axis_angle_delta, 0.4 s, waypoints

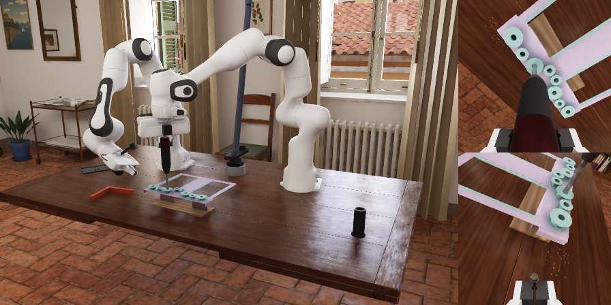R 482 -249 113, -2 86 -51, 94 19 29, 2. L 519 -43 270, 0 0 -100, -79 62 0, 37. Camera 1797 916 669, -85 -45 -27, -46 89 -1

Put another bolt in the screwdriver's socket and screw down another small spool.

right position: 3.0 7.9 0.2; rotation: 0.55 0.67 -0.50 23.3; gripper: 0.0
left position: 0.0 -0.1 -0.3; rotation: -0.98 0.20 0.07 0.2; gripper: 2.7
